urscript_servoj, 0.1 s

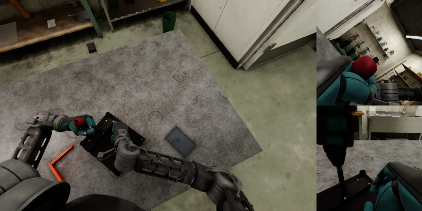R joints 32 2 -90 109 2 -69 88, 221 261 95, -20 46 -87, 91 41 0, 7, tips 17 32 106, 18 63 107, 6 44 74, -10 41 66. L joints -50 19 37 126 131 -92 -1, 176 264 247, -40 -92 2, -92 40 -1, 0, tips 35 -65 103, 20 -39 67, 5 -38 67, -10 -35 61. Torso joints 359. Base. Camera 211 22 737, 33 14 -93, 40 -92 0
servoj([0.5578, 0.0281, -1.5774, 1.8962, 0.0369, -1.2109, 1.5328]) # right
rq_move(237) # right
set_thumb([0.017, 0.032, 0.106]) # right
set_index([0.018, 0.063, 0.107]) # right
set_middle([0.006, 0.044, 0.074]) # right
set_ring([-0.010, 0.041, 0.066]) # right
servoj([-0.8774, 0.3391, 0.6500, 2.2066, 2.2825, -1.5991, -0.0203]) # left
rq_move(255) # left
set_thumb([0.035, -0.065, 0.103]) # left
set_index([0.020, -0.039, 0.067]) # left
set_middle([0.005, -0.038, 0.067]) # left
set_ring([-0.010, -0.035, 0.061]) # left
set_torso([0.359])
set_base([0.000, 0.000, 0.0000])

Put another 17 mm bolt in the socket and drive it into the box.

servoj([0.5580, 0.0278, -1.5773, 1.8954, 0.0374, -1.2105, 1.5324]) # right
rq_move(236) # right
servoj([-0.8765, 0.3387, 0.6465, 2.2108, 2.2729, -1.5939, -0.0233]) # left
set_thumb([0.033, -0.068, 0.100]) # left
set_index([0.021, -0.047, 0.056]) # left
set_middle([0.005, -0.045, 0.058]) # left
set_ring([-0.011, -0.042, 0.054]) # left
set_base([0.000, 0.000, 0.0001])
